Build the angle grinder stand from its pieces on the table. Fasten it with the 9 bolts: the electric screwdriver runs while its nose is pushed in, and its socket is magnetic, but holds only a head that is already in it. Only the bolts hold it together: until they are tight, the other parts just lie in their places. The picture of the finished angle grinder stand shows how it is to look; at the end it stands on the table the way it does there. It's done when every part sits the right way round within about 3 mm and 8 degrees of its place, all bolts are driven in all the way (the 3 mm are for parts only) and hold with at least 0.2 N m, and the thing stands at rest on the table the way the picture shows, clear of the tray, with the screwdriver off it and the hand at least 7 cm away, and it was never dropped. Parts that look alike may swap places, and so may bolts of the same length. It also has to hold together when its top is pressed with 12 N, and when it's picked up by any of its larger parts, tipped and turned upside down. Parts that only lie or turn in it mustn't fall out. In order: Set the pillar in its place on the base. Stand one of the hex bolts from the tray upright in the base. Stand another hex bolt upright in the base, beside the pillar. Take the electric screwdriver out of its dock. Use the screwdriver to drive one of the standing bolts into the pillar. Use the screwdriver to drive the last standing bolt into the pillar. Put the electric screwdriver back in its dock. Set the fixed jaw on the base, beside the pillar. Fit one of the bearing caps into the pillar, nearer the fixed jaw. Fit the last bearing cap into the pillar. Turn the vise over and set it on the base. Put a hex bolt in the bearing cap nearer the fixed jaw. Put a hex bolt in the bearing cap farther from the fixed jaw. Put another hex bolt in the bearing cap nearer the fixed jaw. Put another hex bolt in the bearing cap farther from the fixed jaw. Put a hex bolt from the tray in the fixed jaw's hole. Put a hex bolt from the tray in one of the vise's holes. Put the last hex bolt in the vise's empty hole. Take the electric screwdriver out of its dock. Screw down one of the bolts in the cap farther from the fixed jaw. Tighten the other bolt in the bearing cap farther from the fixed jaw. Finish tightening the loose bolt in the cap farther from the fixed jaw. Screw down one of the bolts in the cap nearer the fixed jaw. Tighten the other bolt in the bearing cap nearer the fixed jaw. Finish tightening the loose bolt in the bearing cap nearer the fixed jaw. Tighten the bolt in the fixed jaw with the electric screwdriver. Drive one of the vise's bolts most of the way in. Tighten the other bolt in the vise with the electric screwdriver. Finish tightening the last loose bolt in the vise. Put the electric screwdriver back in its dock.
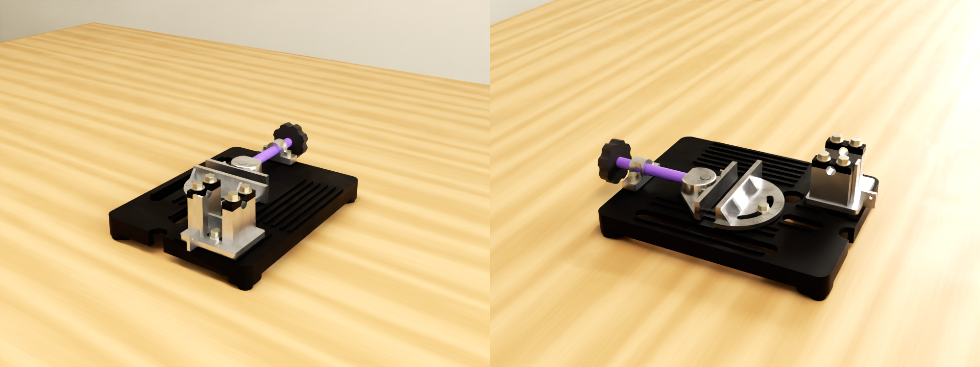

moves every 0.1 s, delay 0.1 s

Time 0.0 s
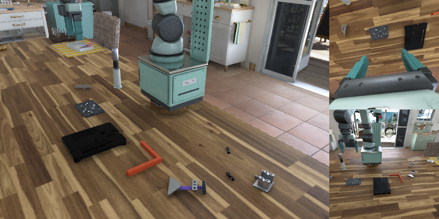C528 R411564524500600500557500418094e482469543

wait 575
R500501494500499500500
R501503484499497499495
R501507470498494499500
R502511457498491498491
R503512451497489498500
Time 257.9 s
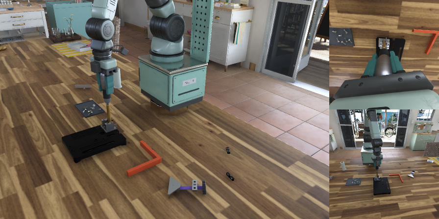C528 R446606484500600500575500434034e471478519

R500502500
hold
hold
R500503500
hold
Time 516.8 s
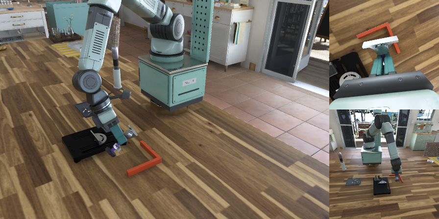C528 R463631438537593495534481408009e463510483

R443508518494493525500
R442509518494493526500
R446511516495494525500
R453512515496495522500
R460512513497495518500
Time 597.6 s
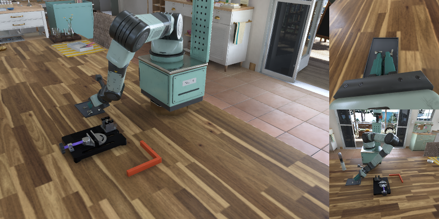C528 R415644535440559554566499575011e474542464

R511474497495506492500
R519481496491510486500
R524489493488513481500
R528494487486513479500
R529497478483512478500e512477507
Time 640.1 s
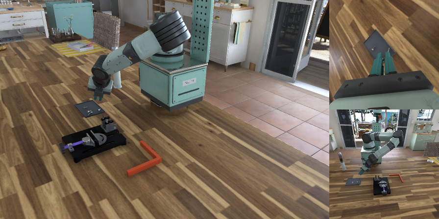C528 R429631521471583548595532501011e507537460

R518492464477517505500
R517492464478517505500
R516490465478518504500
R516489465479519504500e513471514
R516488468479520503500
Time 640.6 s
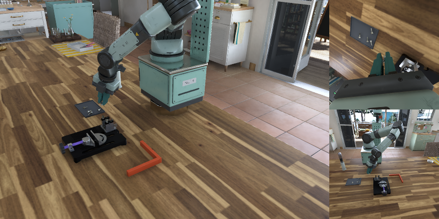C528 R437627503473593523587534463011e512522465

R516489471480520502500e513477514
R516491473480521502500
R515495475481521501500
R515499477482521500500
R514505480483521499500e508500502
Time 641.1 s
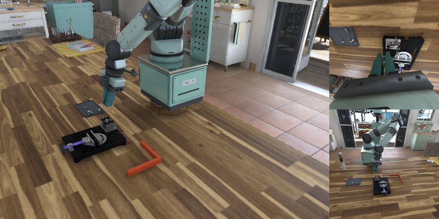C528 R445622488472596499564517425011e519510472

R511512484486517499500
R508517488489513499500
R504519493
R502516498
R501509500
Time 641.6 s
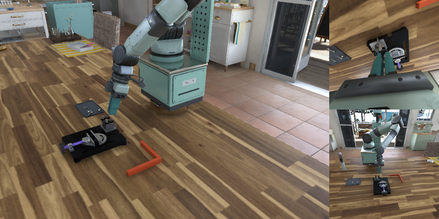C528 R450629480471595486541498409011e522517469

hold
R500500500
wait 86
R500501500
R501502500
R501503500
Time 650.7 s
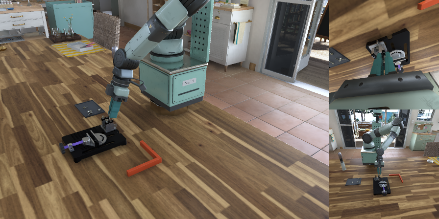C528 R450631480471595485541498409011e522518468

R501503501
R500503501e504507498
hold
R500501500
R500502500
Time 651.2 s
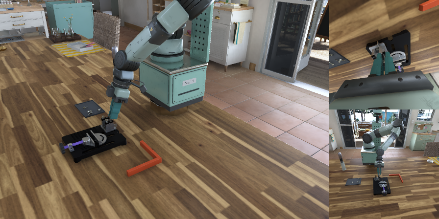C528 R450632480471595486541499409011e523521467

hold
R500502499
hold
R500500500
hold
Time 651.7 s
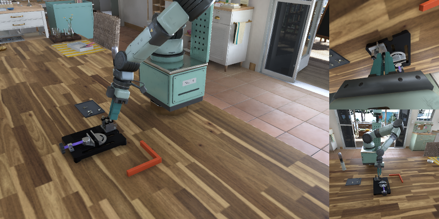C528 R450633480471595485541499409011e523521467

hold
hold
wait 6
R500500499
R499501499
R501501499
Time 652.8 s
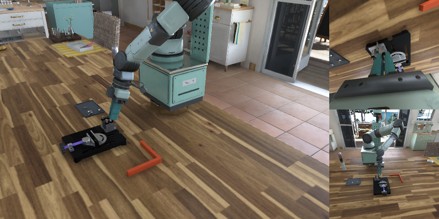C528 R450633480471595486541499409011e522521467

R502502500
R501501501
R499501502
R499501500
R501501498
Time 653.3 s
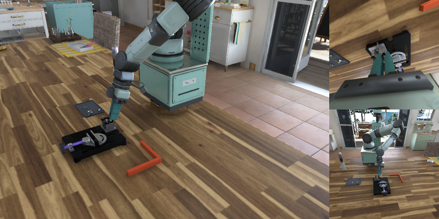C528 R450633480471595485541498409011e522522467

R501501499
R500501502
R500501502
R500501500
hold
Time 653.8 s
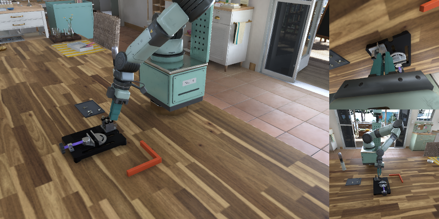C528 R450634480471595485541498409011e522522467

hold
hold
hold
Re433444520
hold
hold
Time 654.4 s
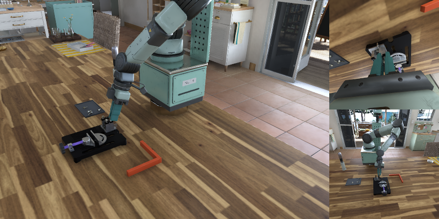C528 R450634480470594485540498408011e507509472

hold
hold
R499502500
R499503500
R500503500
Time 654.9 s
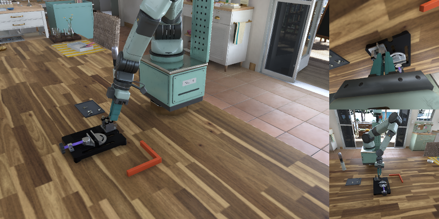C528 R450634480471595485541499409011e506509472

R500502499
hold
R500501500
hold
hold
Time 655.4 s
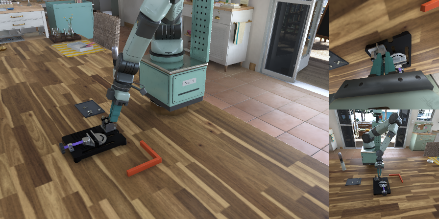C528 R450635480471595485541498409011e506510471

hold
hold
hold
R500500500500500500514
R500500500500500500505
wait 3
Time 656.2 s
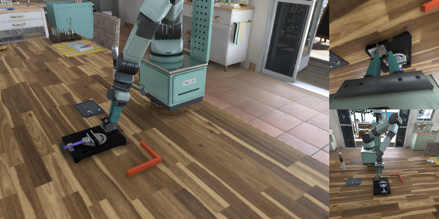C528 R450635480471595485541498409018e506510471

hold
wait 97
R499494500
R499486501
R497478502500500501500
R494475503502499502500
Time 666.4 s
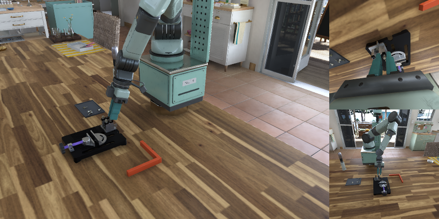C528 R450630481470594485541499409016e505504475

R486481505506498504500
R475491507511496506500
R463499511516494509500
R453503515521492511500
R451505519525491510500
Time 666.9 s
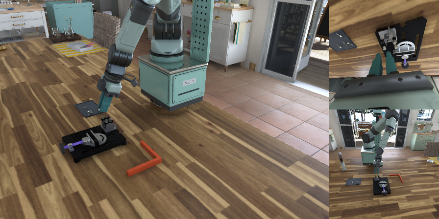C528 R437625485461592500546520414016e502500478

R456506523526492507500
R462506525527493504500e452508502
R466505525528494501500
R472504524527495497500
R478505526527497492500
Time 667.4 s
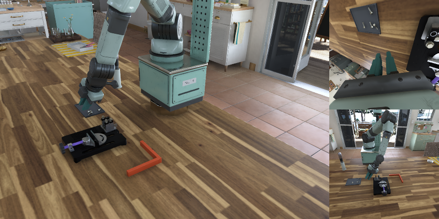C528 R416628499454579540556561443016e476507478

R484506527526498488500
R489507525525499485500
R495507523522499482500
R500507522520500480500
R504508519517501478500
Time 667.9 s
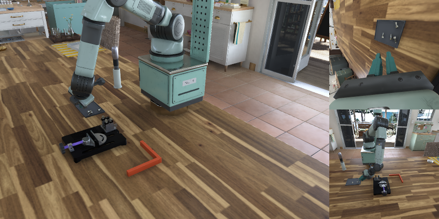C528 R411631510471568567573561469016e458515483

R507510516515502476500
R510511513512503474500
R513511510510503473500
R514510507507503473500
R515510506504503473500
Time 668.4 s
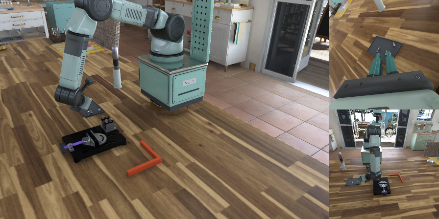C528 R417637518506556583594524476016e440530491

R513510505503503477500
R509509503502502484500
R505507501501502492500
R502503500500501497500
hold
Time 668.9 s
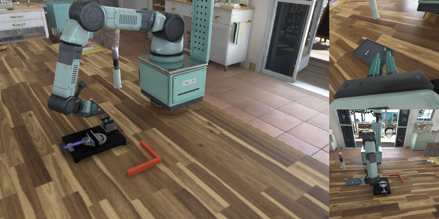C528 R421641519523550583596500473016e434538494

hold
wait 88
R500501502
R502504508
R504509515500499500500
R505511519
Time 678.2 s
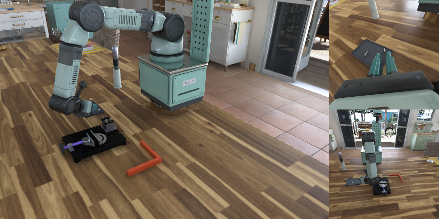C528 R422642521523550583596500473016e434538495

R505511521
R504510519
R504510517
R503507512
R502504507
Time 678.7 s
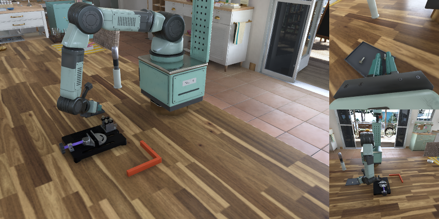C528 R424648531523550583597500474016e432540497

R501502503
R501502502
hold
hold
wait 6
R500500500500500501484
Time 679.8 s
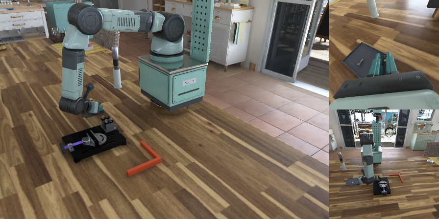C528 R425649532522550583597500474016e431541497

hold
hold
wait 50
R500497500
R500490500
R500481499
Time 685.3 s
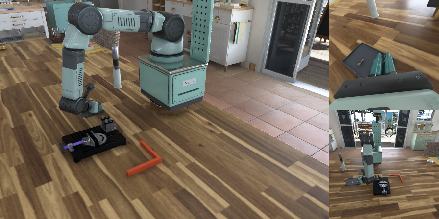C528 R425648532522551583597501474011e432539497

R498475497498501502500
R495474491495502505500
R490480481490503510500
R488487471485504515500
R490492464481506518500
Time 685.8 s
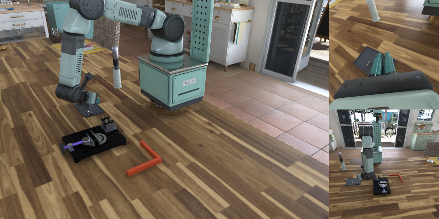C528 R423637528520558579596506472011e435527499

R495493460479507519500
R500492460479508518500
R505491461478509517500
R510492465478509516500
R515492467477509515500
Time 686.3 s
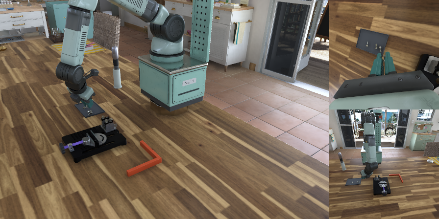C528 R420633508504586551585524454011e444508501

R519491470477510514500
R523491472477511513500
R527491476476511513500
R531491481475510512500
R534490486476510510500
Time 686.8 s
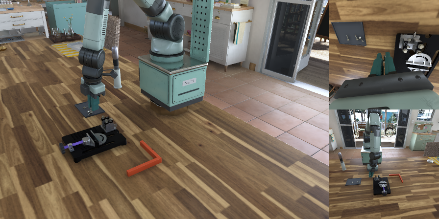C528 R432628492483598510566519428011e468492496

R533492490478509508500
R525499495483507506500
R514507498490504504500
R506513499e508519479
R503514499498500501500
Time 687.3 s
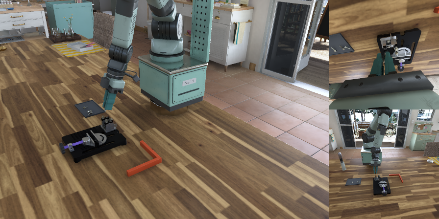C528 R445627488470594484555503417011e485495485

R501509500
R500503500
hold
hold
hold
hold
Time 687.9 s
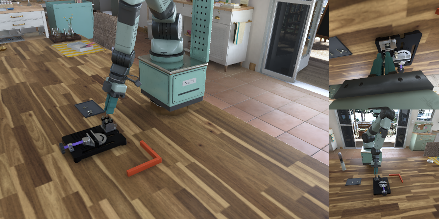C528 R445630488470594483555503417011e485498482

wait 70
R500502500
R501504500
R501504500
R500503500
R500503500
R500502501
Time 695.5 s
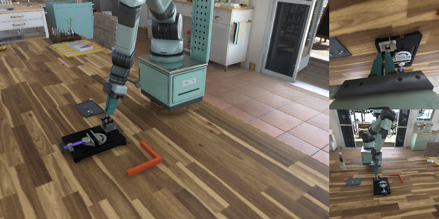C528 R445632488470594483555503417011e484500481

R500502501
hold
R500501500
R500501500
R500502500
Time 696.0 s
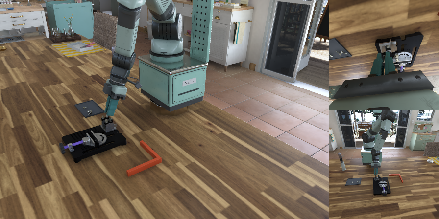C528 R445633488470594483555503417011e484501480

R500502500
R500502500
hold
R500501500
hold
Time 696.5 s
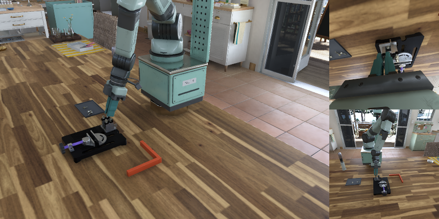C528 R445634488470594483555503417011e484502480

R500502500
R500502500
R500502500
R500502500
R500503500
hold
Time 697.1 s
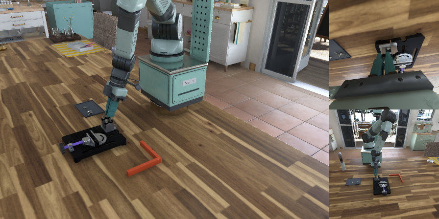C528 R445635488470594483555503417011e483503479

R500501500
hold
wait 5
R500500500500500500514
R500500500500500500505
hold
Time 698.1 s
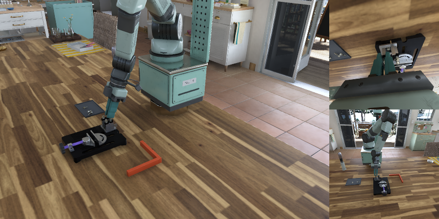C528 R445635488470594483555503417014e483504478

hold
hold
hold
hold
hold
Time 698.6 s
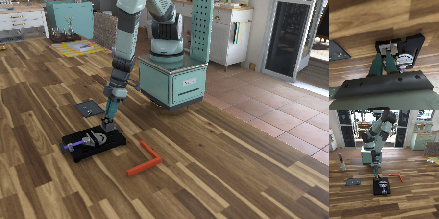C528 R445635488470594483555503417016e483504478

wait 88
R500495499
R500488499
R499480501501500500500
R497475503502500500503
R491479508504499502500
R483487513507499503496
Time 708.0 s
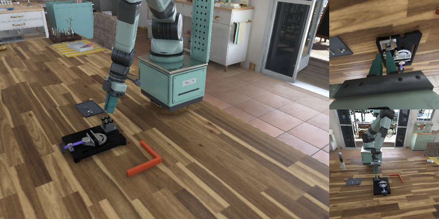C528 R445628488470594484555504417018e485495485

R473496521512498504500
R465501528516497504493
R462505535520496502500
R465506537521495499500
R469508542521494494500
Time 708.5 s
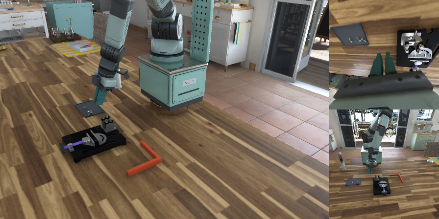C528 R431626501466594504559525423012e481496486

R475509546520494489500
R481511542515494484500
R485512534510493481503
R488512526504492480500e442504556
R490514519498491479500
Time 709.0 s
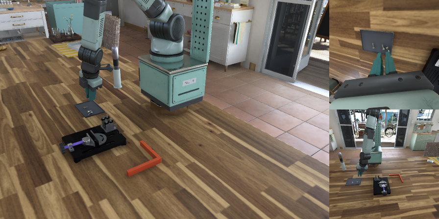C528 R418632523488595530576528441015e448499508

R491514512493490480495
R491509505491491485500
R494506501492493491500
R497503499495497496500
R499501500
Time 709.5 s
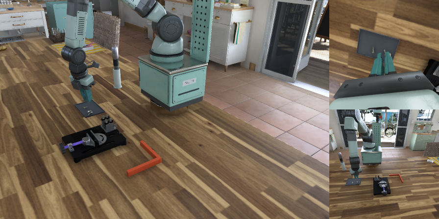C528 R414636527509598520588502452010e434502530

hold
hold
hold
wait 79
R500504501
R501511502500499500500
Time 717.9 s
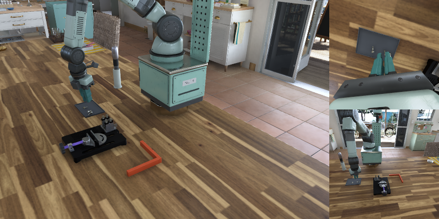C528 R414637528510598518588500452010e433503532

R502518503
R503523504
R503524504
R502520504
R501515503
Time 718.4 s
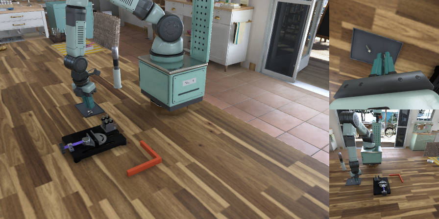C528 R416648529510598518588500453010e428511528

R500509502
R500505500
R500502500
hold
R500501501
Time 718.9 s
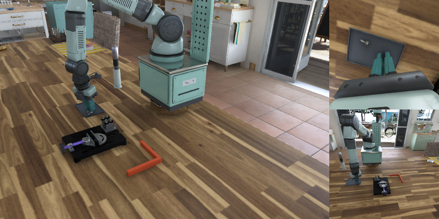C528 R416651530509598518588500453010e427514527

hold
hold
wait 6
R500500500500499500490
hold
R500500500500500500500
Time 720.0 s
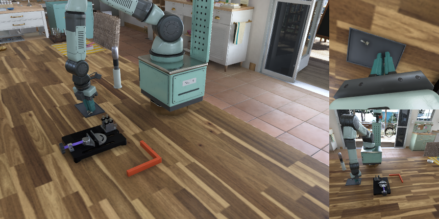C528 R416651530509598518589500453009e427514527

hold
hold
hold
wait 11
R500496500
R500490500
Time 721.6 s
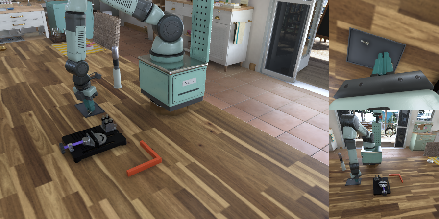C528 R416650530509598518588500453004e427513527

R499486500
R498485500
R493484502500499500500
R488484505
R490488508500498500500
